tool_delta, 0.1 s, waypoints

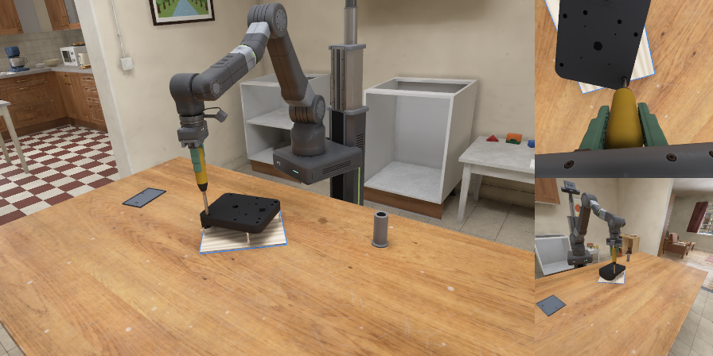R -228 385 1011, 0 100 -1, -12 -2 -99, 33. Base. Camera 630, -3 40 92, 100 8 0

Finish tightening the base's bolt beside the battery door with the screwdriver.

R501500489501499502490 B500500500
